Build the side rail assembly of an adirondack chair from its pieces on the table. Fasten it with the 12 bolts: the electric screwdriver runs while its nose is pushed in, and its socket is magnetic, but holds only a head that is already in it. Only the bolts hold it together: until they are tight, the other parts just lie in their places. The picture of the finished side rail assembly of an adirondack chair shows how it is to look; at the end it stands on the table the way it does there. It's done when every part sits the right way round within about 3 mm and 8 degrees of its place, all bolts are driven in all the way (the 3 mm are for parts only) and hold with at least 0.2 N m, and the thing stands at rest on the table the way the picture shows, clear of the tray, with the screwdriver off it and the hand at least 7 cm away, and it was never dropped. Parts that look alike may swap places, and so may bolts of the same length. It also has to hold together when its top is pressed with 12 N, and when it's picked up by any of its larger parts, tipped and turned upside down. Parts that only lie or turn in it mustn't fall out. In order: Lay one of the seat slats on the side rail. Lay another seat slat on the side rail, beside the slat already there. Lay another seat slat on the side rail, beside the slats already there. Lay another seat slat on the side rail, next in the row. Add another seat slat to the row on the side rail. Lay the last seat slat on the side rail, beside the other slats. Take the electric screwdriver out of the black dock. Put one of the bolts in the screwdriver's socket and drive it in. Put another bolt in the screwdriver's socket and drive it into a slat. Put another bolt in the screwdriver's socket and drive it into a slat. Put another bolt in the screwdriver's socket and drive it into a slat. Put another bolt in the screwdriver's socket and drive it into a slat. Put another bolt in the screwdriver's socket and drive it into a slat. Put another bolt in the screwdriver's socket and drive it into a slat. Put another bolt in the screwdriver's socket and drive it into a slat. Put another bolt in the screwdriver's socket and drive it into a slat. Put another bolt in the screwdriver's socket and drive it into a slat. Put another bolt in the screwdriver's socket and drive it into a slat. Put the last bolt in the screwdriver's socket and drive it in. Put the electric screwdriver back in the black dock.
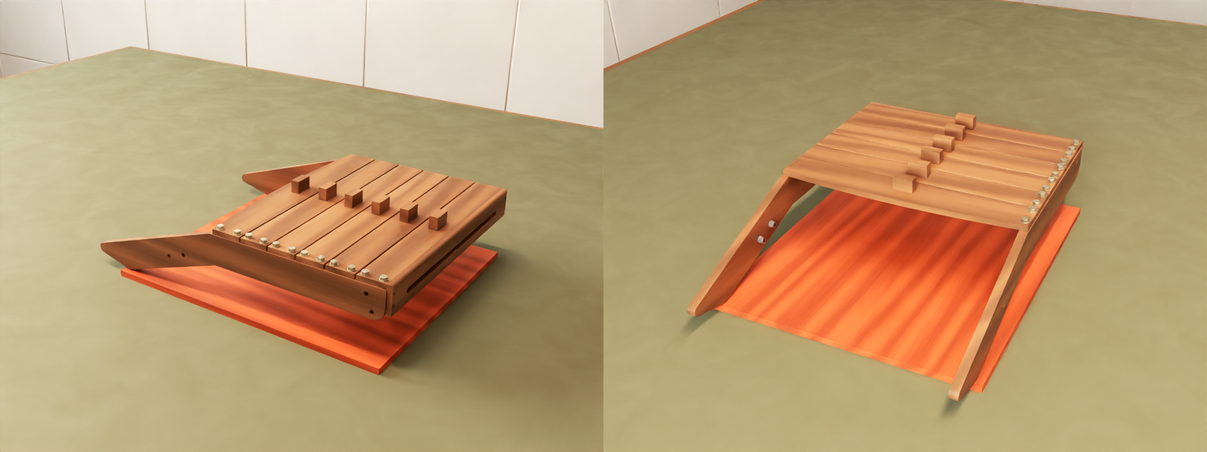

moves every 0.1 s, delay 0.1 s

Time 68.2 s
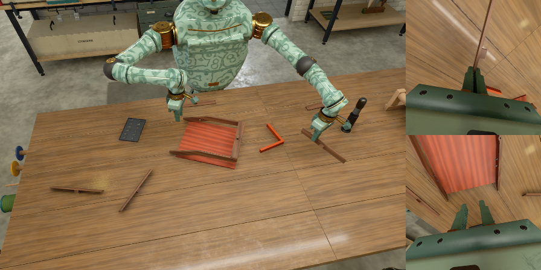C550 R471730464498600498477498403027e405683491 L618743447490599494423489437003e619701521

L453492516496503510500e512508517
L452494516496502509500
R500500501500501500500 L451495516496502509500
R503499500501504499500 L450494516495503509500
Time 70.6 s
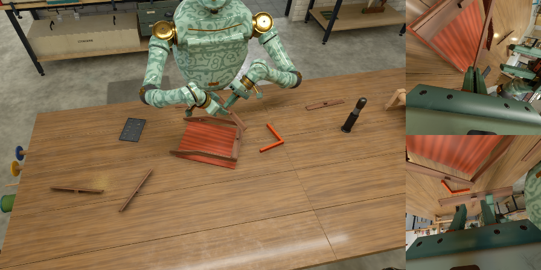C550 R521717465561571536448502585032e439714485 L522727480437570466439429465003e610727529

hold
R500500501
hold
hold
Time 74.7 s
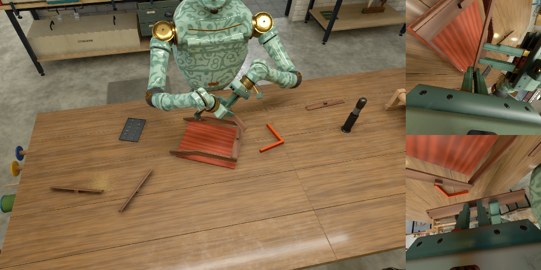C550 R529726470561570538448498586016e444720487 L522727480438570466439429465017e610727529

R500499501
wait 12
R498501499500500501500 L502497502
R494507495500502503500 L508490505
R493510491500506509500 L515483509500500499500
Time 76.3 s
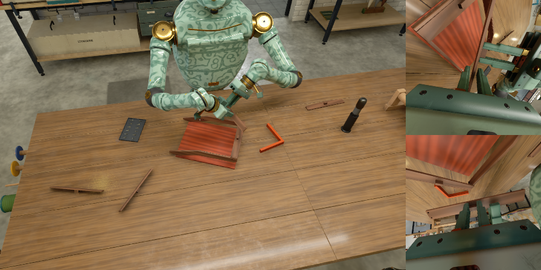C550 R529727469560571538449498586016e444719487 L523726480438570466439429465016e611726530

R498506488500512518500 L524478513501501498500
R503502486499517525500e518474486 L534480515503500496500
R505502484498520528500 L542492515505500491500
R505502483496522527500e523463486 L547504514508500487500e528474515
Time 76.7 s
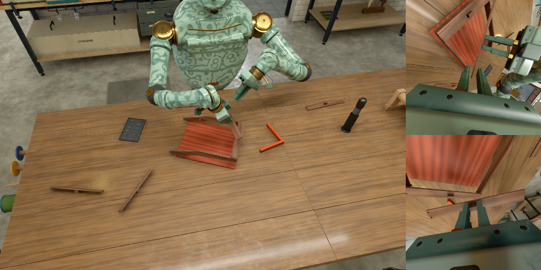C550 R528730463543586527470485594016e447713483 L535718486441574468435433463016e621718532

R505502483493523526500e522458487 L549510513509501485500
R505504484492523524500e524458491 L549511513509501484500
R505509485491522521500e525465496 L550511513509500484500
R503513488492518516500 L551511513509500484500
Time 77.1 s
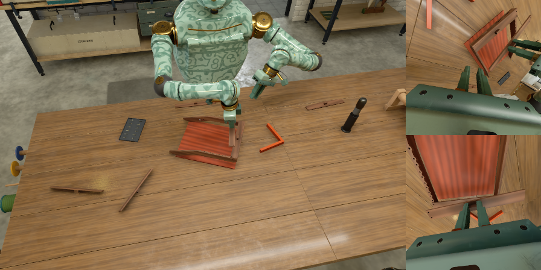C550 R531732455513599508510490599016e457695478 L557722491460589479422454457016e632707539

R501516494495510508500 L551510512510500484500
R500515498498503503500 L551510512510500484500
R499508500 L550509513509500484500
L546508513508500485500
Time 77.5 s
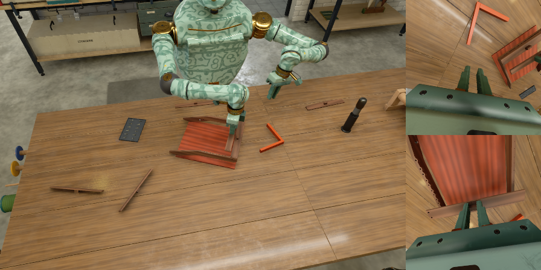C550 R531739453502600501524499597016e464692478 L579727497481598491415479452016e639698547

R500499501 L537506511507500488500
R500500500 L527505508505500491500
L518503505503500494500
L510501503502500496500
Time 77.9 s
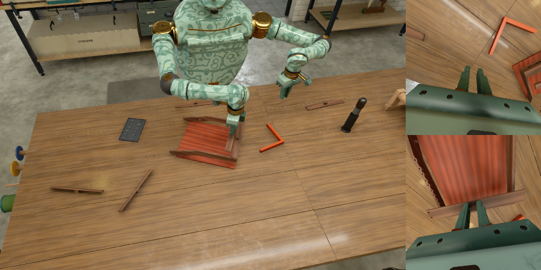C550 R531739453502600501523499597016e464692479 L594730501497600500413497451016e642693553

hold
hold
hold
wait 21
R499501501
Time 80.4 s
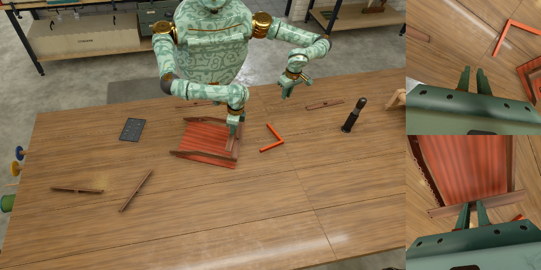C550 R531739453502600501523498597016e464692479 L596730501499600501413500451016e643692553

R499506501
R498511501
R498513501e497504500
R499512501
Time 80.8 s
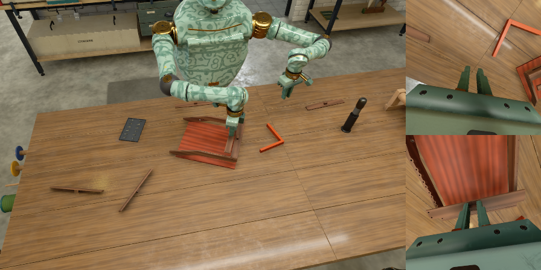C550 R531743453502600501523498597016e464694479 L596730501499600501413500451016e643692553

R500509501
R500508501e499501500
R500504500
hold
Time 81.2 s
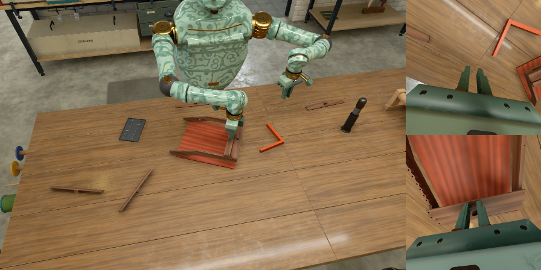C550 R531747453502600501523499597016e463695479 L596730501499600501413500451016e643692553

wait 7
R500500500
R500502500500500499500
R500503501
R501504500
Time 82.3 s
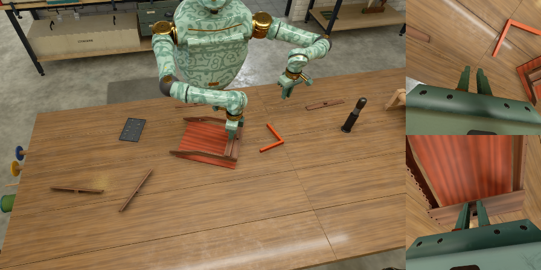C550 R531747453502600501523498597016e463696479 L596730501499600501413500451016e643692553

R501504500
R501504501
R500503501
R500499501
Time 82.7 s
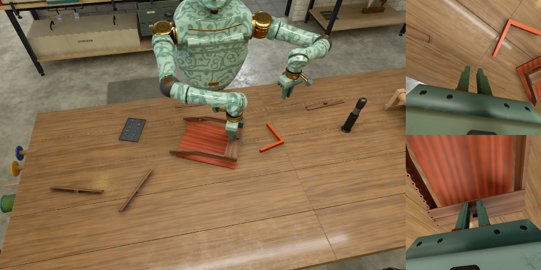C550 R531749453503600501523498597016e463697479 L596730501499600501413500451016e643692553

hold
hold
hold
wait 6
R500500500500500500515
